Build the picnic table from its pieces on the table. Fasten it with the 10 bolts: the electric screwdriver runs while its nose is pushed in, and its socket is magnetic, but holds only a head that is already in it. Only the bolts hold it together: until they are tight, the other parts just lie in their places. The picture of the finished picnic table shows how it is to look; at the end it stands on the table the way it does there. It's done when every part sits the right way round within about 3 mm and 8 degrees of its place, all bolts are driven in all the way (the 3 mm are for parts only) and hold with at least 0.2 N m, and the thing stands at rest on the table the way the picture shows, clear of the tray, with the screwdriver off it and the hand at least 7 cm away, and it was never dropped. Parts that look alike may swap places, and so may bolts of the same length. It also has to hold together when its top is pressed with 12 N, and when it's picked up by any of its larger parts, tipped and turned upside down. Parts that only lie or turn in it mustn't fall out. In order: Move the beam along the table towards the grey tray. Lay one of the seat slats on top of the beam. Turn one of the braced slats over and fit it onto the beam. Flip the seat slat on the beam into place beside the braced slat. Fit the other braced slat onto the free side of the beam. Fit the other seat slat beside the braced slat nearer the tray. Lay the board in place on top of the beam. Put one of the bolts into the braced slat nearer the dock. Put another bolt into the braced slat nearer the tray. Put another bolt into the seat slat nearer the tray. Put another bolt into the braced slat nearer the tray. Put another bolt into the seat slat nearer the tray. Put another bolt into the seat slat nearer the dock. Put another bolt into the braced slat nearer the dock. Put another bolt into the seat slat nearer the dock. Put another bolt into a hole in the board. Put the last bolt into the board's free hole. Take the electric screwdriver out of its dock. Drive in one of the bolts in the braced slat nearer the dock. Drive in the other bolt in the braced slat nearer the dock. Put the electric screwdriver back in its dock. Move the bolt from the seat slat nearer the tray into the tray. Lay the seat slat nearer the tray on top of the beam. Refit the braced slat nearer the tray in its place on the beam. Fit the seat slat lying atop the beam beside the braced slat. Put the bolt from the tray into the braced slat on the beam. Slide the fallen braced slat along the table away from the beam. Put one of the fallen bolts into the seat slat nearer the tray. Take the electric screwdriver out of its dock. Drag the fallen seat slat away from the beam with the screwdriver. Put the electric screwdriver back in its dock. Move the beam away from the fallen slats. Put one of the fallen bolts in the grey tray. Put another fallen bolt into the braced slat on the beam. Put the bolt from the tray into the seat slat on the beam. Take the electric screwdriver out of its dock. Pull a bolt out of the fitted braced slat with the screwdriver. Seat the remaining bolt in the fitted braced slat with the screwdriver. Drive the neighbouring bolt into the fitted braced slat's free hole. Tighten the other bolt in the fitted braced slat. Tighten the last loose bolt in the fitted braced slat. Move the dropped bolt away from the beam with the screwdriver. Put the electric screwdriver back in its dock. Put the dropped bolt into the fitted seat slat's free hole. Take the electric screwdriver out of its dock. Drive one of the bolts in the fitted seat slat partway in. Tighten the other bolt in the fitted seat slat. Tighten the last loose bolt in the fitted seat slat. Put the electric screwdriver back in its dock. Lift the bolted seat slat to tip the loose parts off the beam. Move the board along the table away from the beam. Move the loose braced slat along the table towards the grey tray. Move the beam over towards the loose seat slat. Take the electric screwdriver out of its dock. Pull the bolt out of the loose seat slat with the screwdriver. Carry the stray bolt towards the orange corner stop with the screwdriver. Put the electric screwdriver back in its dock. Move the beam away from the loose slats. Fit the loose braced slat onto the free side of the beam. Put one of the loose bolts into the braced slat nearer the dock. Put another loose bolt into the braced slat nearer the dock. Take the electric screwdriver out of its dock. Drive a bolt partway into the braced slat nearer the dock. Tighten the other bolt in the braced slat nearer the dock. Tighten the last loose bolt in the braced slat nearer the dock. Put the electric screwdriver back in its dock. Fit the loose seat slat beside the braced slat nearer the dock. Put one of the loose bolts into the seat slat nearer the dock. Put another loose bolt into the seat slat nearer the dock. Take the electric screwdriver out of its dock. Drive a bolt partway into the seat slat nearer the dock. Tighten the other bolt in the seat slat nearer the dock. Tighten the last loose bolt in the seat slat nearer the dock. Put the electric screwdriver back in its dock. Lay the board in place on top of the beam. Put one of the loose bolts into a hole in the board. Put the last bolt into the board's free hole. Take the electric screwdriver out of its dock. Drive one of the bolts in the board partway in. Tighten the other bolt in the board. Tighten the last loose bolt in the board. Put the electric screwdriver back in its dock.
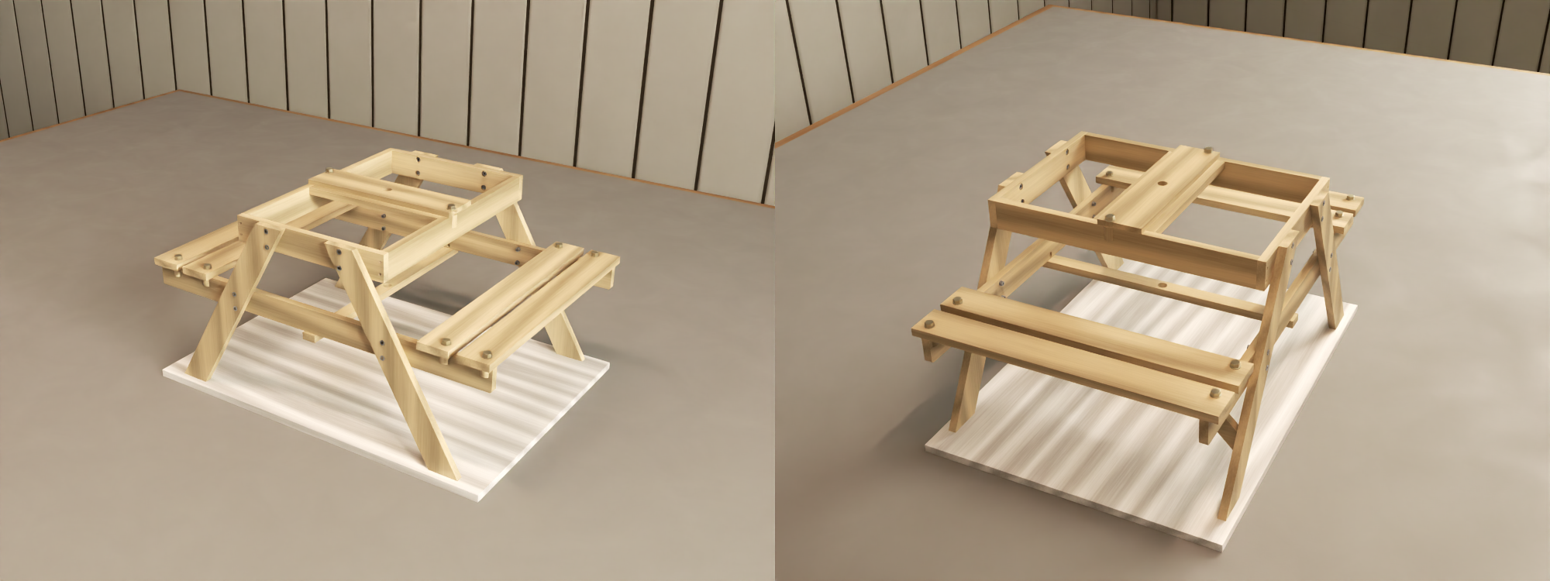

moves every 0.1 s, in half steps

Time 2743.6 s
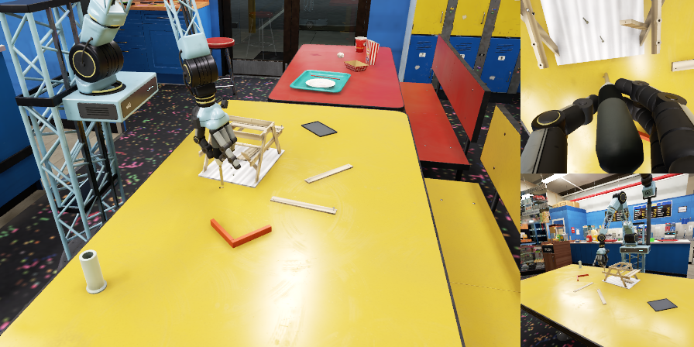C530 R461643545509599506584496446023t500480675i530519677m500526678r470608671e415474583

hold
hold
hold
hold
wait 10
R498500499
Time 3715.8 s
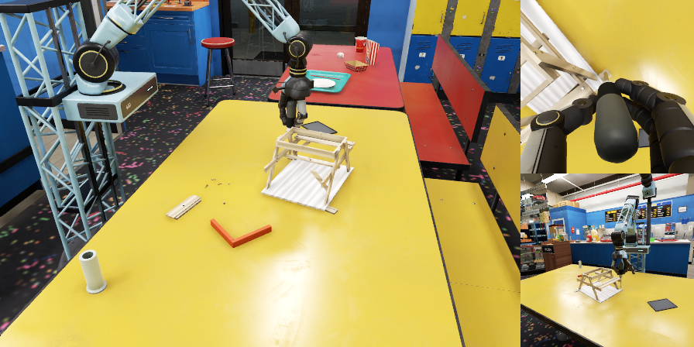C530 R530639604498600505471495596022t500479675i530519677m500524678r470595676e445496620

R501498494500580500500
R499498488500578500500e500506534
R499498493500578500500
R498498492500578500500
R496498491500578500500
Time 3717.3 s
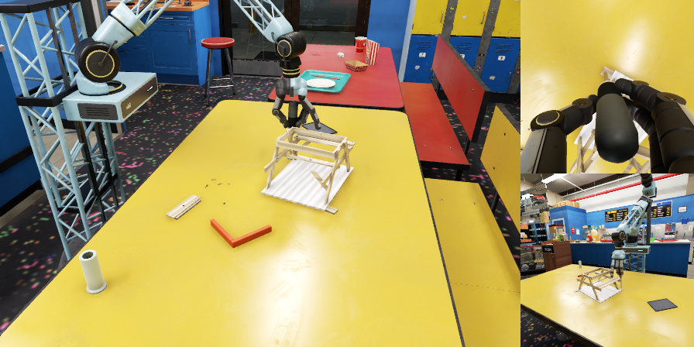C530 R527639601504600500600496500022t500479675i530519677m500524678r470595676e443502647

R505498498500434500500
R505498498500432500500t500523490
R506498501500434500500e503490465
R505498503500434500500
R504498505501434498500
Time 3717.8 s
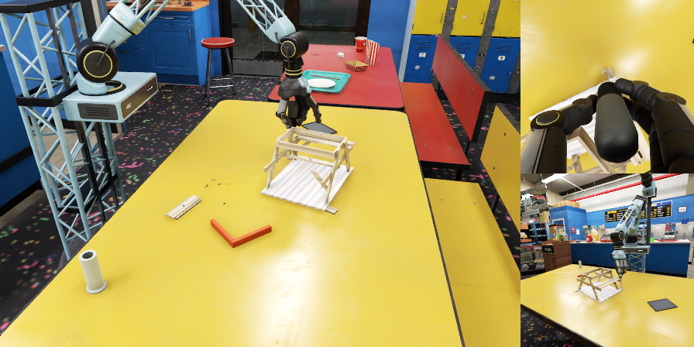C530 R529639601503600503580495559022t500479675i530519677m500524678r470595676e444498637

R506498506501434498500e504492468
R504498505502434501500i500478490
R504498505502444501500
R504498502500468500500
hold
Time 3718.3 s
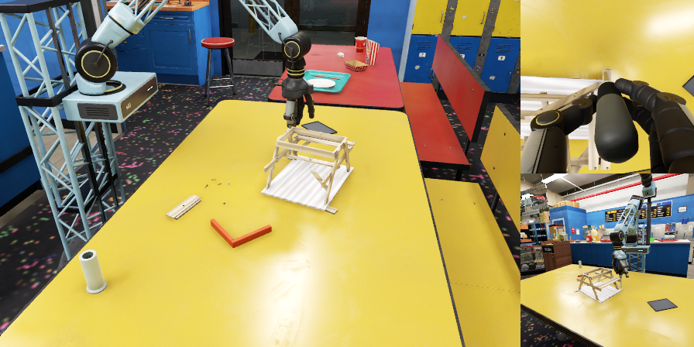C530 R530639602502600505546495589022t500479675i530519677m500524678r470595676e445497629

hold
hold
hold
hold
hold
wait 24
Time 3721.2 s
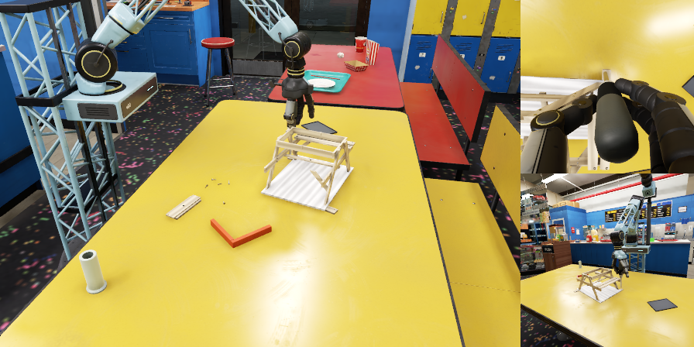C530 R530639602502600505546495589022t500479675i530519677m500524678r470595676e445497630

hold
hold
hold
hold
hold
hold
hold
hold
hold
R500500500
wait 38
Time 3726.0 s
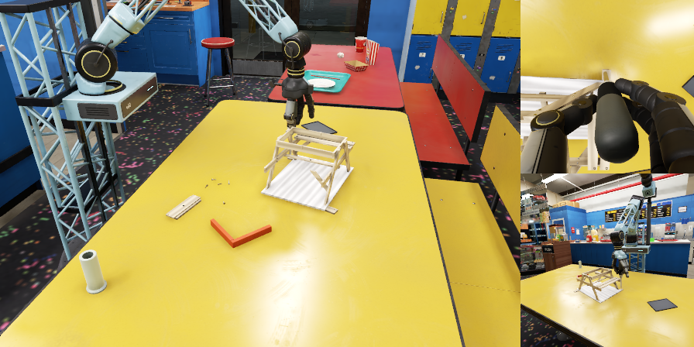C530 R530640602502600505546495589022t500479675i530519677m500524678r470595676e445497630

hold
hold
hold
hold
R500498500
R500496500
hold
R499494497
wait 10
R500496500
hold
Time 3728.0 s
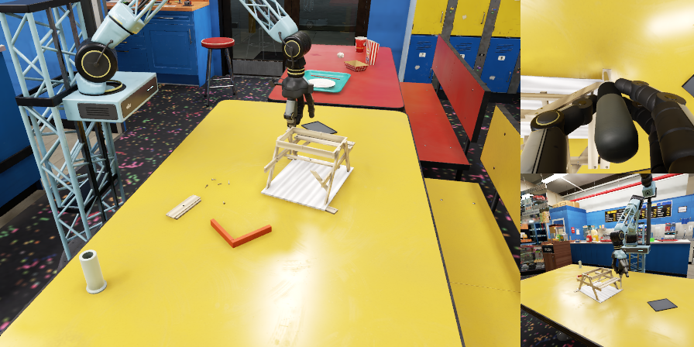C530 R530639602502600505546495589022t500479675i530519677m500524678r470595676e444497629

R500494500
hold
hold
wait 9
R500496500
R500494500
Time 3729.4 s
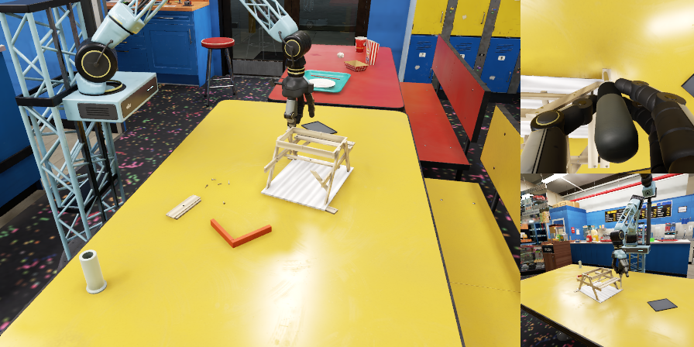C530 R530638602502600505546495589022t500479675i530519677m500524678r470595676e444496629

R497492501
R497492501
hold
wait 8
R500496500
hold
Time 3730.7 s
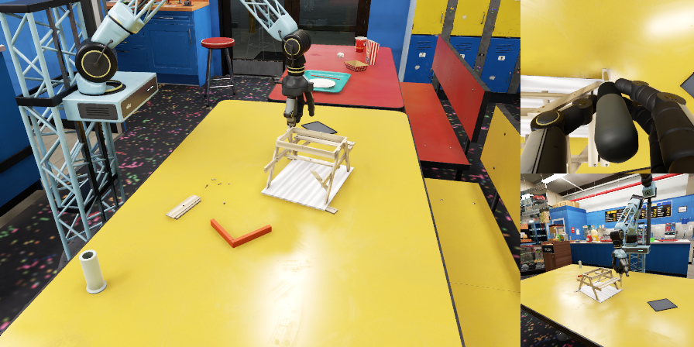C530 R530638602502600505546495589022t500479675i530519677m500524678r470595676e444496630

R498494499
R498492499
R500492500
R500492500
R500492500
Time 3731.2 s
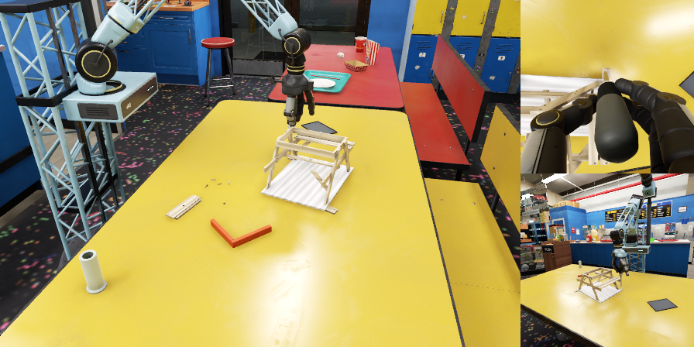C530 R530636602502600505546495589022t500479675i530519677m500524678r470595676e443495629

R500492500
R500494500
R500494500
R500492500
hold
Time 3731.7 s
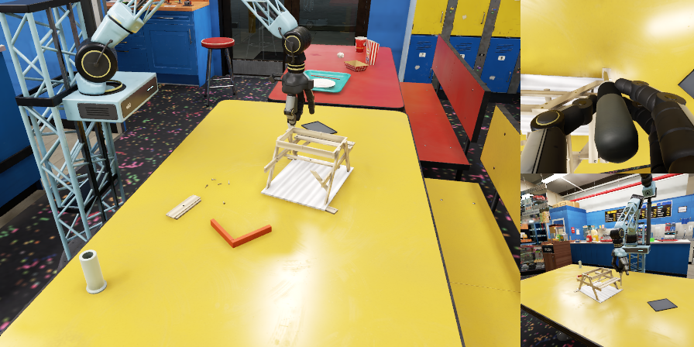C530 R530635602502600505546495589022t500479675i530519677m500524678r470595676e443495629

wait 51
Rt500522490
hold
hold
hold
R498496499
R497490501
R495480502
R488462505
R482448504e467472507
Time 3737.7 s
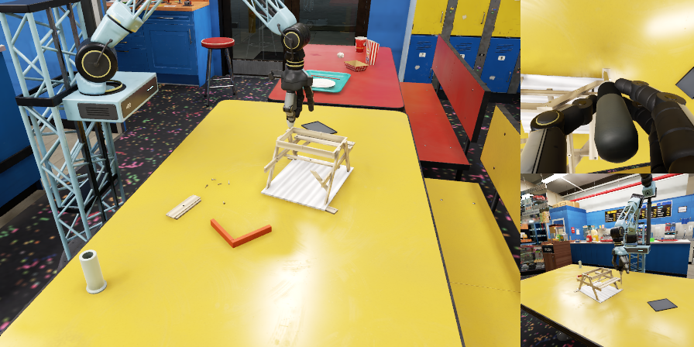C530 R529631603502600505546495589022t500479675i530519677m500524678r470595676e440492629

R473446495502506501500
R467452485505512503500
R464470465510520503500
R459490449512528504500
R456504438512534504500
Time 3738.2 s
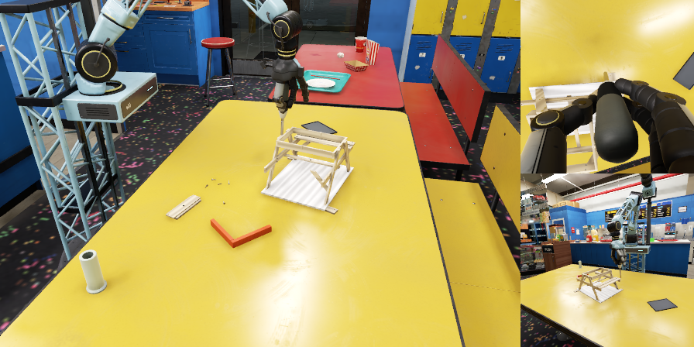C530 R520622596502599510559491581022t500479675i530519677m500524678r470595676e432485625

R454510433514536503500e500492462
R452512429514536503500
R451514431513536505500
R450512432515536506500
R450510432516536504500
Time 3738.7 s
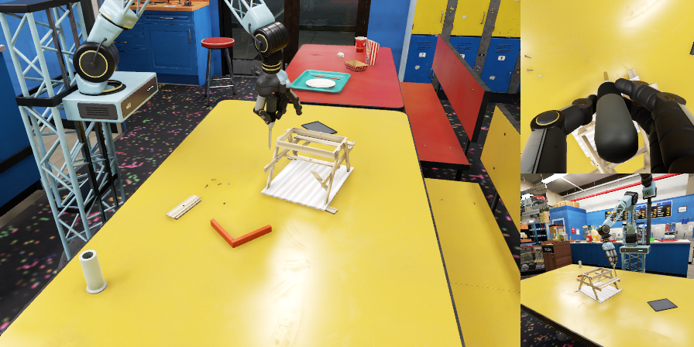C530 R507626578504597522582485554022t500479675i530519677m500524678r470595676e432483613

R449510430514536503500
R449510430514536503500e500502457
R451512431513538505500
R451514431513538505500
R451512431514536503500
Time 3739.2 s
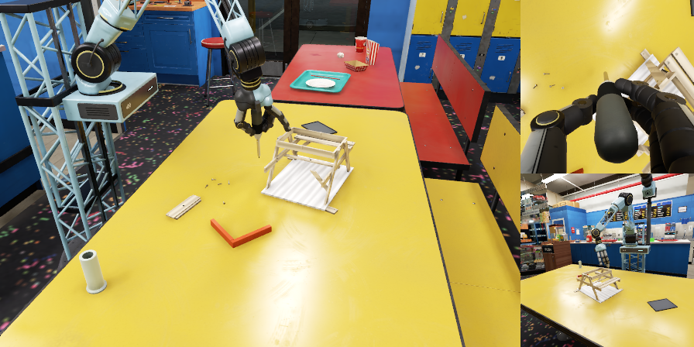C530 R494629560510594532596482520022t500479675i530519677m500524678r470595676e432483600

R451510431514536503500
R450512432514536503500e504510450
R450512432514536503500
R448514431513536505500
R448514431513536505500
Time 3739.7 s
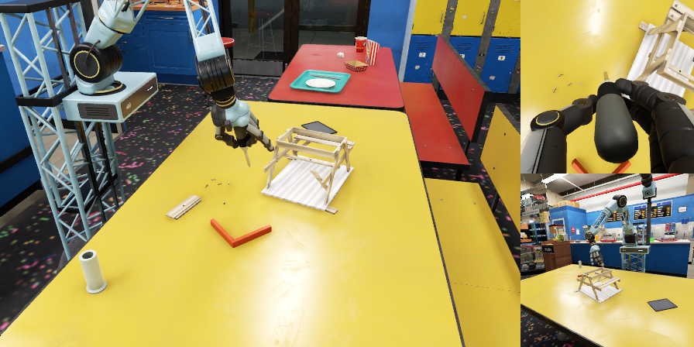C530 R482632543519590539598484488022t500479675i530519677m500524678r470595676e433486586

R450514432514536503500e504518446
R450514432514536503500
R452514433512536502500
R456514438512534502500
R463516451510528503500
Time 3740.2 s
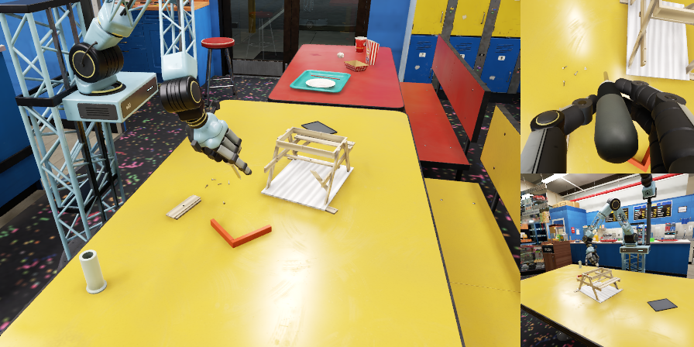C530 R468637524532585542587492451022t500479675i530519677m500524678r470595676e433491570

R471520464508520502500e509522466
R483524482504510500500
R493528492500504500500
R499526497
R501522503
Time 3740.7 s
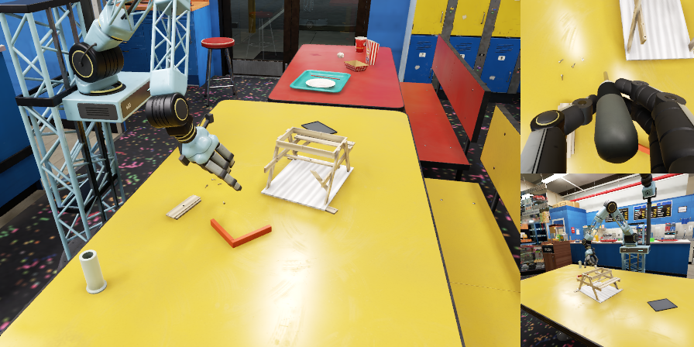C530 R464644518535584541582494442022t500479675i530519677m500524678r470595676e436497563

R501514503500500500500
R500508500
hold
R498500499
hold
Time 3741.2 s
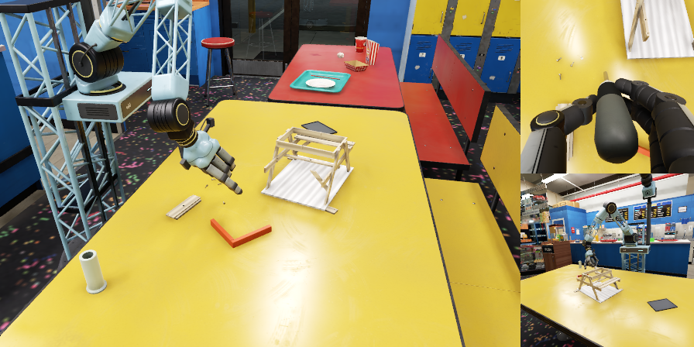C530 R465647519535584541582495442022t500479675i530519677m500524678r470595676e437498562

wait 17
R500498500
R500500500
R502502501
R502504501i500477490
R502504501
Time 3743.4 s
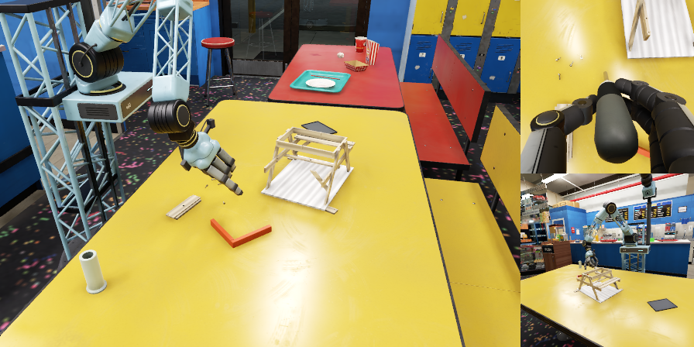C530 R465648519535584541582495442022t500479675i530519677m500524678r470595676e437499562

hold
hold
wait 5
R498500499
R498502499
R500502500
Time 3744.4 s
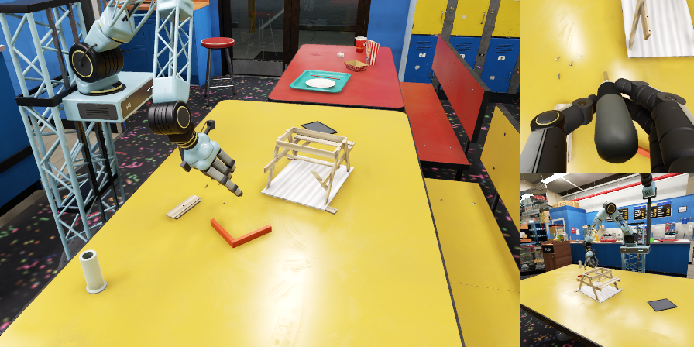C530 R465649519535584541582495442022t500479675i530519677m500524678r470595676e438500561

hold
R499498502
hold
hold
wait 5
R497502496
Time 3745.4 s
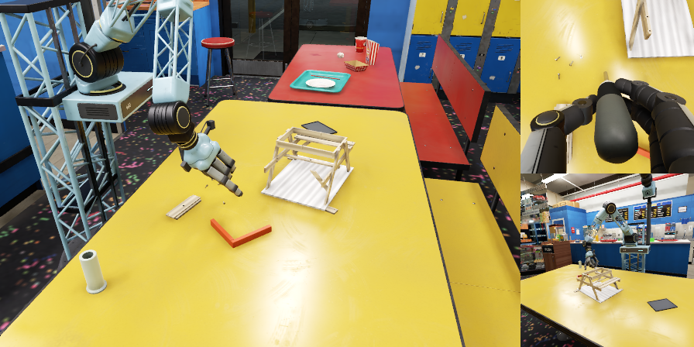C530 R465649519535584541582494442022t500479675i530519677m500524678r470595676e438500561

hold
R497502496
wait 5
Ri500478490
hold
hold
hold
R498500495
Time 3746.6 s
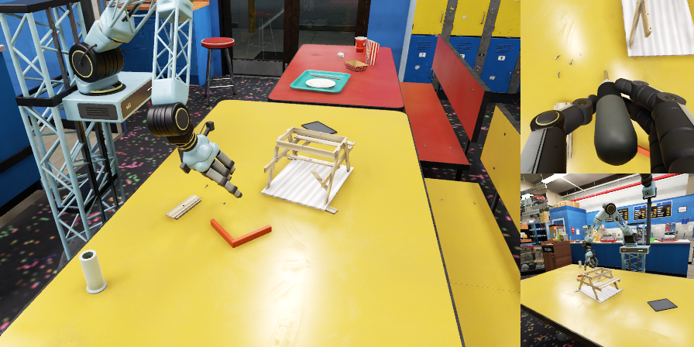C530 R464649518535584542582495442022t500479675i530519677m500524678r470595676e438500560

hold
hold
hold
hold
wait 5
R498498499
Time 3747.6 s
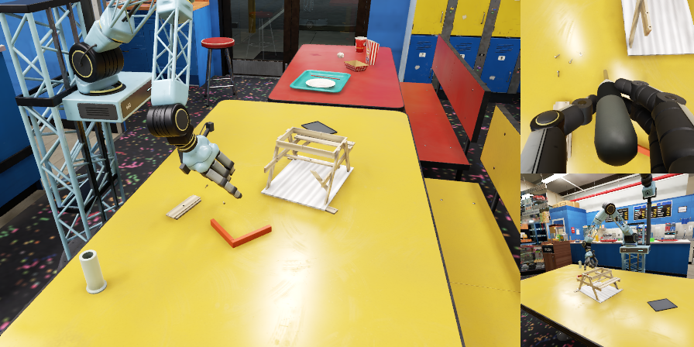C530 R464650517535584542582495442022t500479675i530519677m500524678r470595676e438501560

R497500496
R496500495
hold
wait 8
R498498499
R497500496
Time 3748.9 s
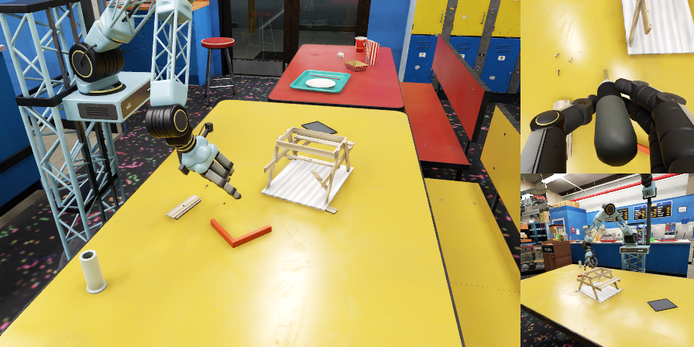C530 R464650517535584542582495442022t500479675i530518677m500524678r470595676e438501559

R496500495
hold
hold
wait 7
Ri500479491
R497500496
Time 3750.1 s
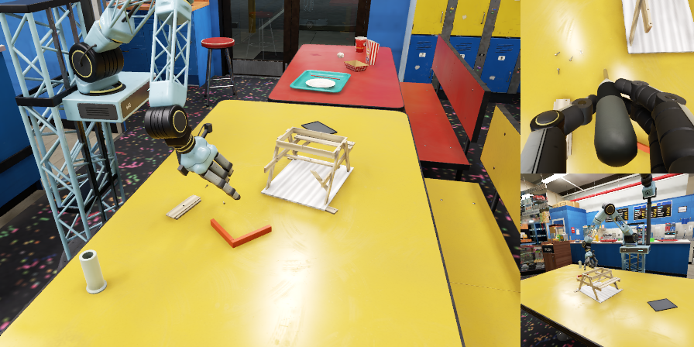C530 R463650516535584542582494442022t500478675i530518677m500524678r470595676e438501559

R496500495t500523490
hold
hold
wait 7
R499500497
R497500494
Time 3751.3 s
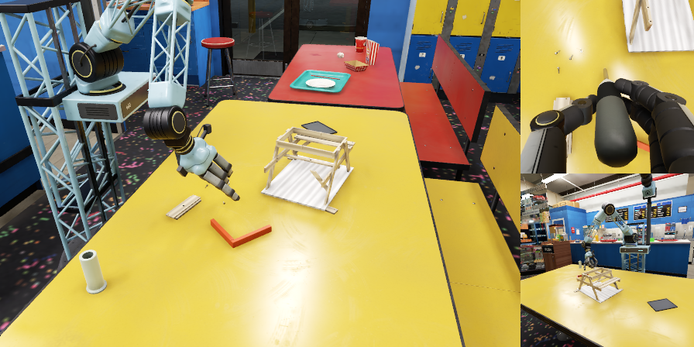C530 R463650516535584542582495442022t500478675i530518677m500524678r470595676e438501558

hold
hold
hold
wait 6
R498500499
R497500496
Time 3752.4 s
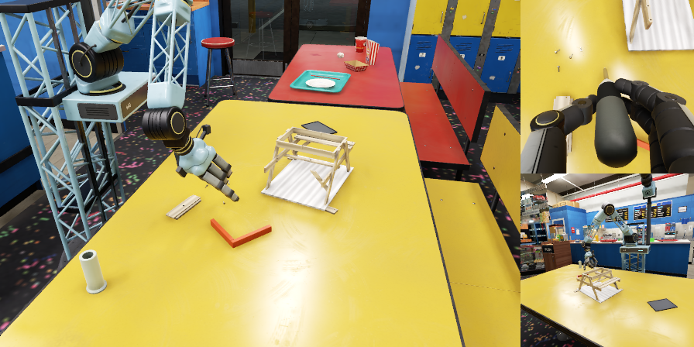C530 R462651515535584542582495442022t500478675i530518677m500523678r470595676e438502557

R496502495
hold
hold
hold
Ri500480492
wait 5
R498498499
R497500496
